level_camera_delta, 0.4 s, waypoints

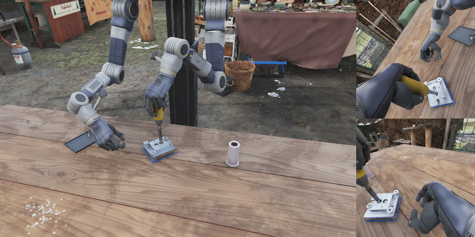R -229 593 766, 64 75 17, 25 0 -97, 11, tips 17 28 106, 18 65 108, 6 44 74, -10 40 66, -21 39 59. L -93 470 800, 6 100 1, 71 -5 70, 28, tips 17 -24 125, 24 -67 125, 7 -67 125, -11 -43 56, -22 -42 51. Base. Camera 662, -2 54 84, 100 4 0

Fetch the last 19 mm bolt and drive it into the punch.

R500500500500500500499t500501500i500500500m500500500r500500500l499500500 L500504501500500500485t502470489i498516495m500512495r500500500l501501501 B500500500
